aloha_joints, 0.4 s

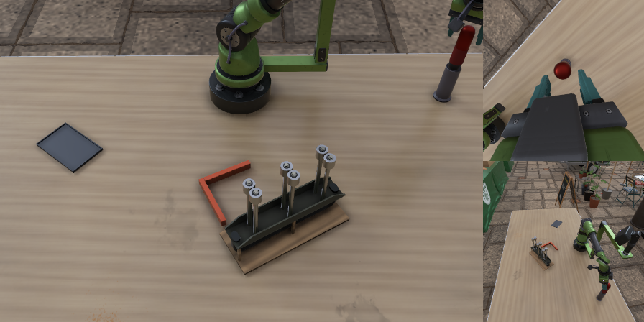R joints -61 39 32 64 -157 -85 142, 35 543 221, -29 18 -94, 52 85 0, 56. Camera 1025 34 956, -63 -2 -78, -1 100 -2
[-1.071, 0.674, 0.551, 1.124, -2.733, -1.488, 2.476, 0.60]

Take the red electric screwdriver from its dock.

[-1.117, 0.719, 0.511, 1.188, -2.783, -1.340, 2.421, 0.60]
